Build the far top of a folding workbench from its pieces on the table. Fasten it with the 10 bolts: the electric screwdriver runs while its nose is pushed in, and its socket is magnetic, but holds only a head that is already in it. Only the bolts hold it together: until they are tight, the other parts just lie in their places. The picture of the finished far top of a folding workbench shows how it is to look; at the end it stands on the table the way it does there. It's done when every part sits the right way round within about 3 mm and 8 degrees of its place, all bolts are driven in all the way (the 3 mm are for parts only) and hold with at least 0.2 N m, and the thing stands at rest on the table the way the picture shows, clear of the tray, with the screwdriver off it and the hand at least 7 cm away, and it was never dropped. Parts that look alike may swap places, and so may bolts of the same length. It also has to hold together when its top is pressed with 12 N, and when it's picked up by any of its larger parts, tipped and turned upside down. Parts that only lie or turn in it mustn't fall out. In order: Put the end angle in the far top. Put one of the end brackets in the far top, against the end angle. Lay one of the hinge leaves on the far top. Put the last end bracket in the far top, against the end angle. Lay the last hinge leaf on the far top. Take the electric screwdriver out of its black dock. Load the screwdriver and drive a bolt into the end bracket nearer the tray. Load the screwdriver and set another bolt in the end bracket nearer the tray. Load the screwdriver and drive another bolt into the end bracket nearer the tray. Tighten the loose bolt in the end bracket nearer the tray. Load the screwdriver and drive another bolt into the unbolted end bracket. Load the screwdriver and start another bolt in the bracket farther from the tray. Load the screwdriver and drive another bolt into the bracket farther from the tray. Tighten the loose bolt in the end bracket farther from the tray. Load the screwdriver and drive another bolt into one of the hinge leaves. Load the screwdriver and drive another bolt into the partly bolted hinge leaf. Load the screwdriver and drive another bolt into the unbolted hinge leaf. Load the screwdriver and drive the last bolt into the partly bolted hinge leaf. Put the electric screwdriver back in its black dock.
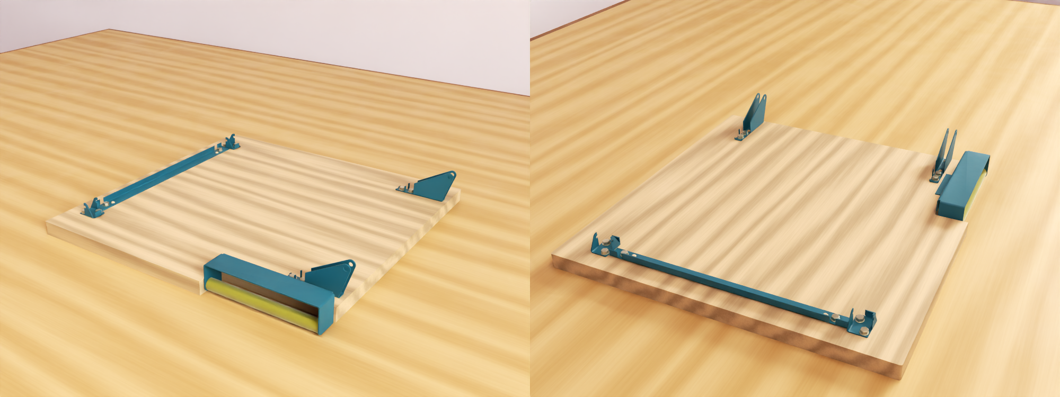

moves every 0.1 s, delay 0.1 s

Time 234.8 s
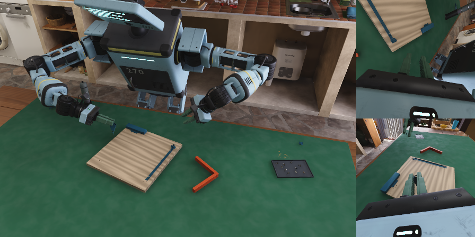C538 R425691489591539487501465406008e326655554 L508690493438573528474447581023e594644535

R492508492480489516500 L552508499501494490500
R492507492480488516500 L552507499501494490500e507489526
R491507492480487516500 L553507499501495490500
R492507492481486516500 L551506499500494490500
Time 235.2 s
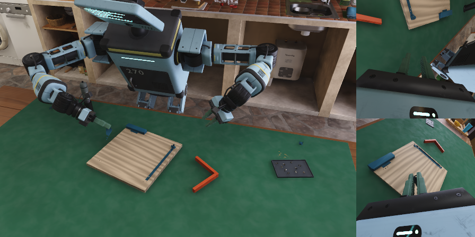C538 R421695486583554488525444421008e327651551 L529694493446581524460451577027e597639544

R493506492482485516500 L551506498500494490500
R493507493483484515500 L552507499500494490500
R493506492484483515500 L553508499500493490500e502493516
R493506492485482515500 L553508500500493490500
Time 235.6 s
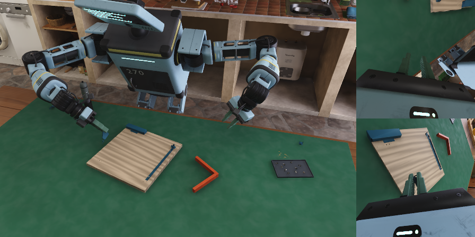C538 R418697482572569489555435448008e330647547 L552696492457588519446457573027e598634553

R493507492485481515500 L553507500499494491500
R493508492486480515500 L553508500499494491500
R492505492487480515500 L553508500499493490500
R492506493488479515500 L554508500499493490500e500497507
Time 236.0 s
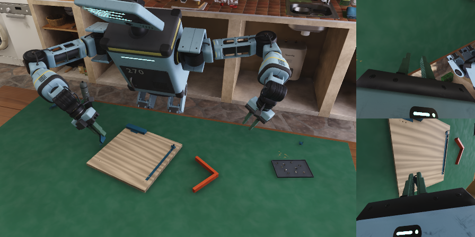C538 R414701478555583492582445488008e335642541 L579700492469594514432468566027e598630559

R492506493489478514500 L553506501498493491500
R492505492490478514500 L552505502498493491500
R492506492491477514500 L552505502498493491500
R492506492493477514500 L552506500498492491500e500502499
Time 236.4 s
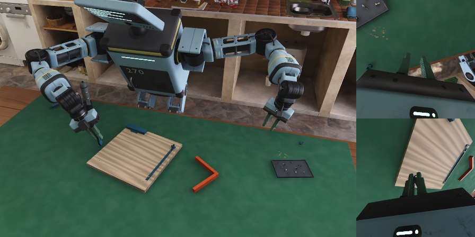C538 R411703475540591494590462521008e339640537 L600702493479597510423478560027e598629561

R492506492494476514500e515492488 L553507498498492491500
R491505492494475513500 L552507497497493491500e500506493
R490505492495475513500 L551506498497493491500
R491504491497476513500 L547506499497493492500
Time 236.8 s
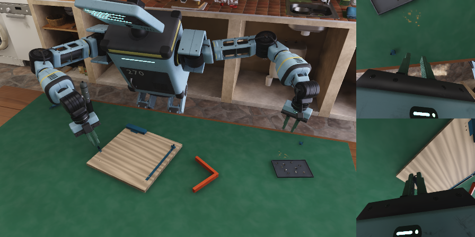C538 R407705471523597497581483557008e346638532 L623705493491599504414490551027e598631559

R492508493499477513500 L539509499497494494500
R493505494499479511500 L529510498498496495500
R494506495500482509500 L517513499499498496500
R495509496500486507500 L508514499499499498500
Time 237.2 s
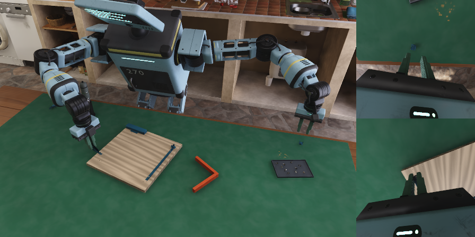C538 R404708468505600500559497581008e353636528 L639709492499600501410499544027e598633554

R497512497500491504500 L504512499
R498513499500496502500 L502508500
R500512501
R501507501
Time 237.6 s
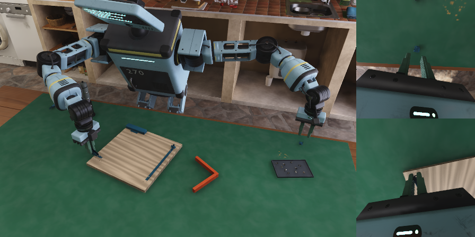C538 R402714467499600500549500587008e356639526 L640713492500600500410500543027e598635552

hold
hold
R500500500
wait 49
R499501500
R499502500
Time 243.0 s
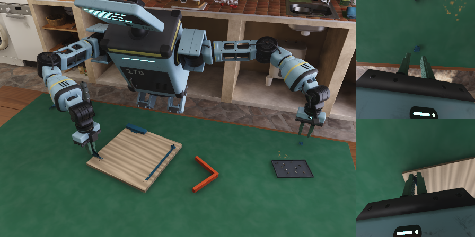C538 R402714467500600500549500587008e356639526 L640713492500600500410500543027e598635552

R499503499
R499505499
R498506499
R498506499
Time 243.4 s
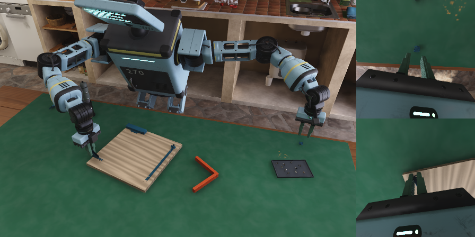C538 R402716467500600500549500587008e356640526 L640713492500600500410500543027e598635552

R500504499
R501503500
R500502500
hold
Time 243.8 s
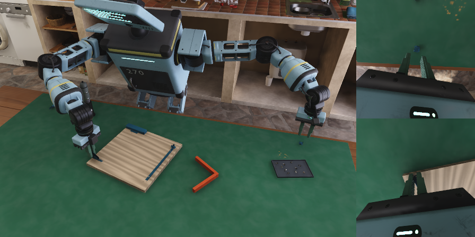C538 R402717467500600500549500587008e356641525 L640713492500600500410500543027e598635552

hold
hold
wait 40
R500500499499500500515
R500500499499500500509
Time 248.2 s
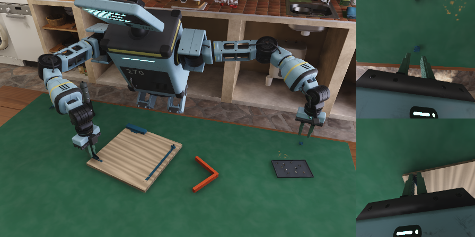C538 R402718467500600500549500587008e356642525 L640713492500600500410500543027e598635552

hold
hold
hold
R500497500
R501492500
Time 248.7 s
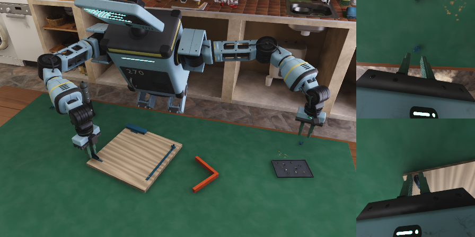C538 R402718467500600499549501587017e356641525 L640713492500600500410500543027e598635552

R501485500
R501480501
R500482501
R499487500
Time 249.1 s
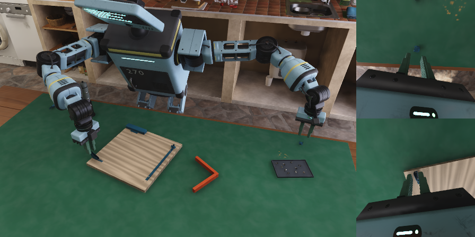C538 R402711467500600499549501587017e356638526 L640713492500600500410500543027e598635552

R498493500
hold
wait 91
L499501500
L498502499
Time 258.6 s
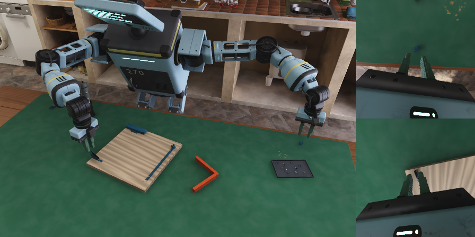C538 R402708467500600499549501587017e355637526 L640713492500600500410500543027e598635552

L498504498
L498508497
L497511496
L497513496
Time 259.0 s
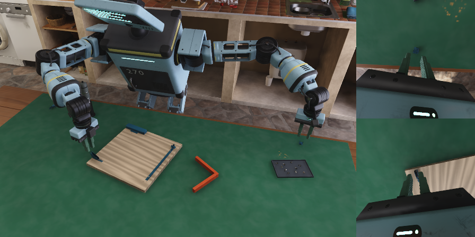C538 R402708467500600499549501587017e355637526 L639716491500600500410500543027e598636551

L498513497
L500511498
L500508499
L500506499
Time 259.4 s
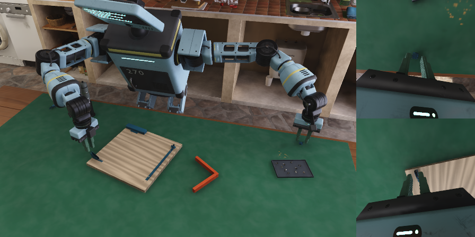C538 R402708467500600499549501587017e355637526 L639721490500600500410500543027e598638549

L500504500
hold
hold
L500499500500500500496
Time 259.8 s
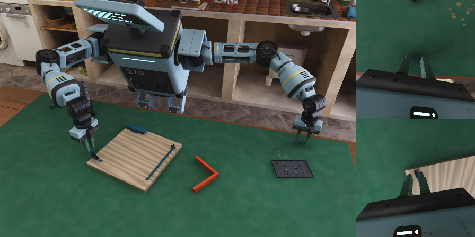C538 R402708467500600499549501587017e355637526 L639723490500600500410500543027e598639548

hold
L500500500500500500496
hold
L500500500500500500496
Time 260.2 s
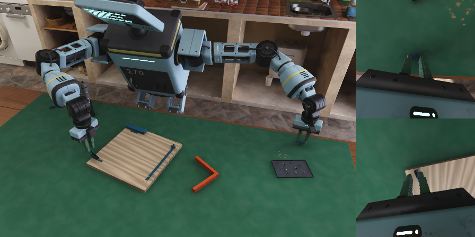C538 R402708467500600499549501587017e355637526 L639722490500600500410500543019e598638548

hold
L500500500500500500496
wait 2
L500498500
L501494500
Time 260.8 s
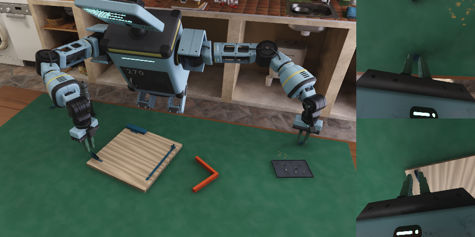C538 R402708467500600499549501587017e355637526 L639722490500600500410500543016e598638548

L501488500
L500482500
L499481500
L500482500
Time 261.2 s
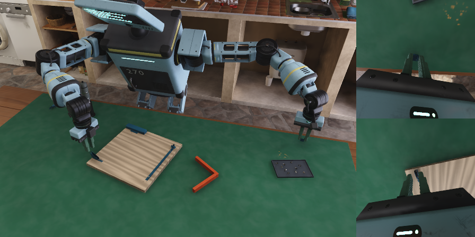C538 R402708467500600499549501587017e355637526 L639716490500600500410500544016e598637550

L500487500e501499505
L500492500
hold
L500499500
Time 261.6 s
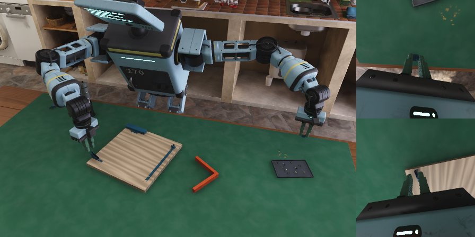C538 R402708467500600499549501587017e355636526 L639711490500600500410500543016e598636552

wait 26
L500499500
L499496501
L496494500500501500500
L490494497500503500500
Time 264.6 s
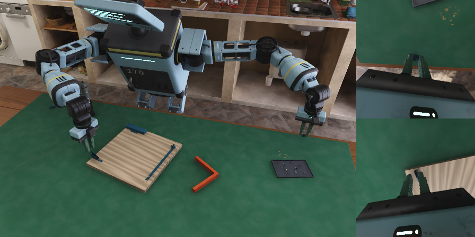C538 R402708467500600499549501587017e355636526 L639710490500600500410500543016e598635552

L481495494500505500500
L469498491500508500500
L460500488500510500500
L455500487500511501500
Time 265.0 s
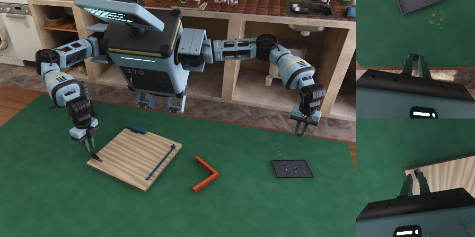C538 R402708467500600499549501587017e355636526 L630708488501600500414500551016e598633555

L453500486500512501500e500502499
L452501485500513501500
L453500483500513501500
L455499484500513500500
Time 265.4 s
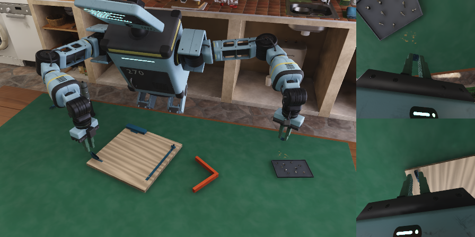C538 R402708467500600499549501587017e355637526 L610709481500600500425500566016e598633555

L455499485501513500500
L454500484501512501500
L452501483500512501500
L451502483499513501500
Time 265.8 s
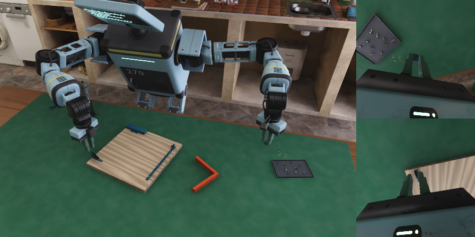C538 R402708467500600499549501587017e355637526 L589708474500600501439499579016e597636548

L451502485500513501500
L452500486500512500500
L453499486500512500500
L454498485500513500500e489516472
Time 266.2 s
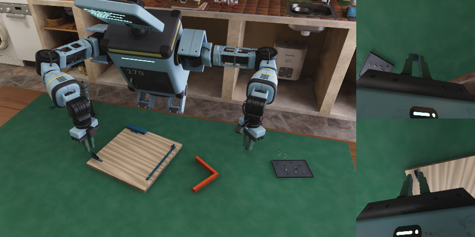C538 R402708467500600499549501587017e355637526 L567709467499600500455499589016e595643538

L454498484500513501500
L453498484499512501500
R500502501 L452500485500512500500e481517468
L453499485500513500500
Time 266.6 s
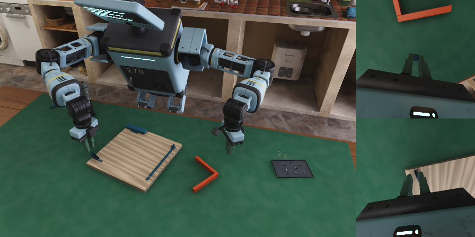C538 R402708467500600499549501587017e355636526 L547708460499600500474499596016e589651525

L452500485500513500500
L453501485499512501500
L453501485499512501500
L453500484500513500500
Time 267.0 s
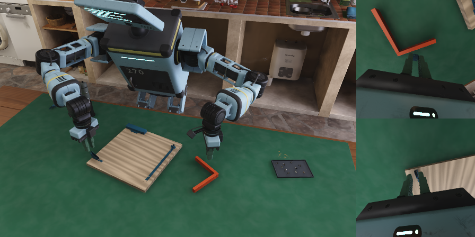C538 R402708467500600499549501587017e355636526 L525708453498600500493500600016e578658510

L452500483500513500500
L451501484499512500500
L451500485499512501500
L454499486499513501500
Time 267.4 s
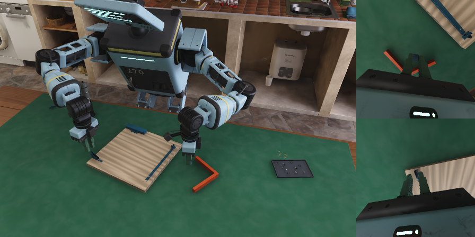C538 R402708467500600499549501587017e355636526 L504708446498600500512500599016e562662497

L456499486499513500500
L455500485499512500500
L454500485500512501500
L454500485500512501500
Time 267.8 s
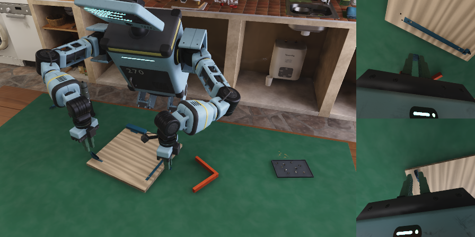C538 R402708467500600499549501587017e355636526 L484708439498600500531500595016e544663488

L457501486499511500500
L464503488499510500500
L473507491499507500500
L484511495499504501500
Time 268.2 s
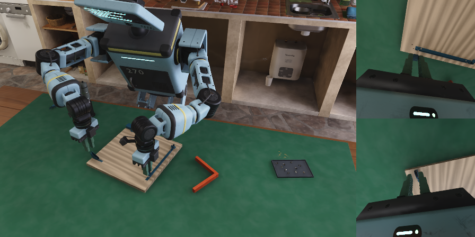C538 R402708467500600499549501587017e355636526 L465709433498600501547500588016e524661483

L492513498
L497511500500501500500
L499507500
L500504500
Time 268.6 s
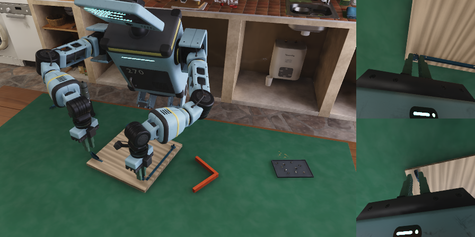C538 R402708467500600499549501587017e355636526 L460713432497600501551501586016e519663483

hold
hold
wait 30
L501500501
L502502501500499499500
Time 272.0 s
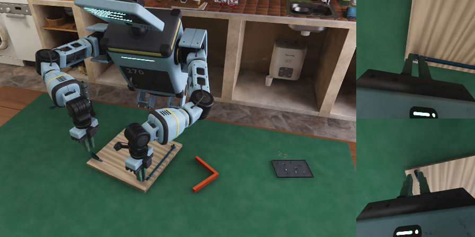C538 R402708467500600499549501587017e355636526 L460714432497600500551501586016e519663483

L502504502501498499500
L501505502501499499500
L501506501
L501506501500499499500
